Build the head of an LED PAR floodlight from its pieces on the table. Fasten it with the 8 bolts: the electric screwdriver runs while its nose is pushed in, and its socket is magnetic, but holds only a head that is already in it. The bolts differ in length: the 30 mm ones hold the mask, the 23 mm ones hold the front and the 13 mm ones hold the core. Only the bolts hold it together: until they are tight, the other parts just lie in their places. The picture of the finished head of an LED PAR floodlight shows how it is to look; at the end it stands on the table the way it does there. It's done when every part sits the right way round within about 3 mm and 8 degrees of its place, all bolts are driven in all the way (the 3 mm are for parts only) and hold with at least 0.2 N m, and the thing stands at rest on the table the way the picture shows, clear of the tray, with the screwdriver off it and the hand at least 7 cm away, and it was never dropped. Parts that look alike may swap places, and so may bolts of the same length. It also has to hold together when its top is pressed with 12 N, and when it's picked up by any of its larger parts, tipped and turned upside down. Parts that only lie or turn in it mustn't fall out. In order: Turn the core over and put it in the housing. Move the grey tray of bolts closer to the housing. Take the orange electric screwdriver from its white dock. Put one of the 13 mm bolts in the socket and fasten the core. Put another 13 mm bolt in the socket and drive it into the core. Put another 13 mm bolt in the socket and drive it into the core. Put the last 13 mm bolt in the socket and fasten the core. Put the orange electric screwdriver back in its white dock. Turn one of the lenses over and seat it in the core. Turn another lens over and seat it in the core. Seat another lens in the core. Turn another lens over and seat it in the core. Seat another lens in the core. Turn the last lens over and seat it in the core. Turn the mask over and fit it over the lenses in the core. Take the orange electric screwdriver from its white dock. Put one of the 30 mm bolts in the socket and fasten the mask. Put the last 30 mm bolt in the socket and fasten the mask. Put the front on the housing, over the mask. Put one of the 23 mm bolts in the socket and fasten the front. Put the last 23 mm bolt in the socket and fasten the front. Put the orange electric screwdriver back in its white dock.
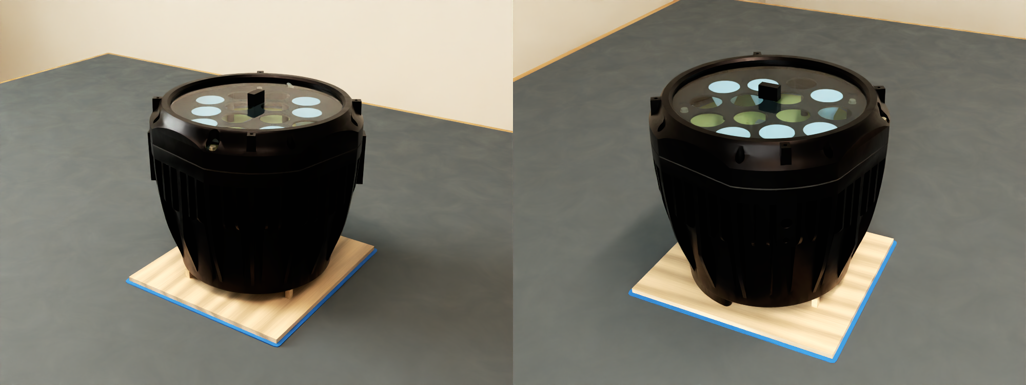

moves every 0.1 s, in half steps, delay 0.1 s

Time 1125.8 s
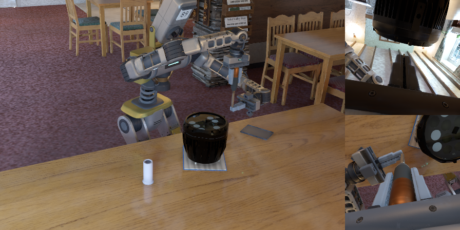C526 R577662673500600501416501445030e509620652 L577695673419508442558500419002e599695773

R500500500500448500500
R500500498500450500500
R500500498500450500500
R500498500500450500500
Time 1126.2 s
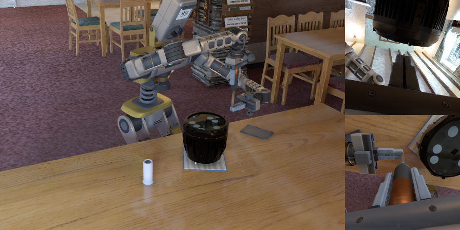C526 R578662673500600501443501418030e510622651 L577695673419508442558500419002e599694773

R500498500500450500500e498502500
R500500500498454498500
R500500500498462498500
R500500500500474500500
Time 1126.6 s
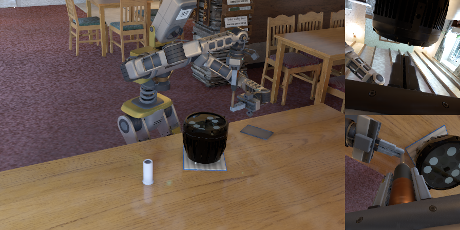C526 R578662673500600501472501404030e510622651 L577695673419508442558500419002e599695773

R500500500500488500500
hold
hold
hold
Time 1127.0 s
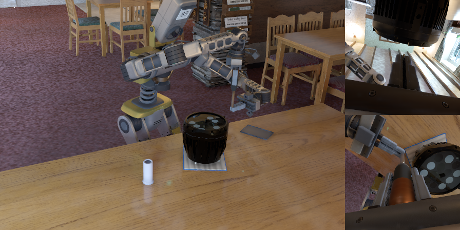C526 R578662673500600501484501401030e510623651 L577695673419508442558500419002e599694773

hold
hold
L500500500500500500515
L500500500500500500507
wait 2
